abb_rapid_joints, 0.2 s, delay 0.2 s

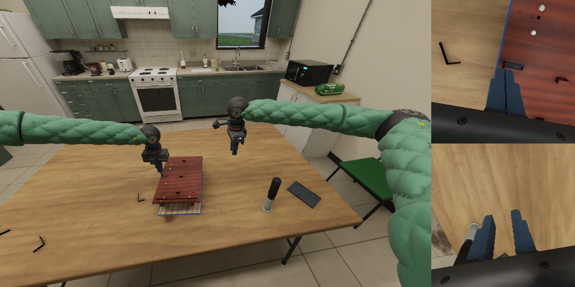R joints 88 50 -89 119 -91 90 -22, 675 -185 1042, 0 1 -100, 100 0 0, 22. L joints 103 41 -121 109 -88 66 58, 726 179 921, -1 1 -100, -13 -99 0, 0. Torso joints 714. Base. Camera 151 -14 1488, 79 -13 -60, -16 -99 0
T_ROB_R: MoveAbsJ [88.2,50.5,-88.7,118.6,-91.4,90.0,-22.2], vmax, fine, tool0;
T_ROB_R: g_MoveTo 22.4;
T_ROB_L: MoveAbsJ [102.5,41.5,-120.6,109.4,-88.3,66.3,57.9], vmax, fine, tool0;
T_ROB_L: g_MoveTo 0.0;
Set_torso [714.4];
Set_base [0.0,0.0,0.0];

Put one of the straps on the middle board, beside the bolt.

T_ROB_L: MoveAbsJ [102.5,41.4,-120.6,109.3,-88.3,66.3,57.8], vmax, fine, tool0;
T_ROB_L: g_MoveTo 14.0;
